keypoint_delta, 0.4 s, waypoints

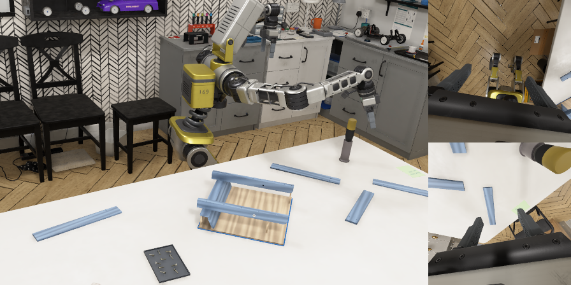R 696 694 1780, 34 94 -6, 16 0 99, 70. L 308 574 2329, 0 100 0, 26 0 -96, 110. Base. Camera 944, 3 42 90, 100 -7 0

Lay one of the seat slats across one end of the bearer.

R494501488498500500500500499 L505500495497501500501501501 B612489393
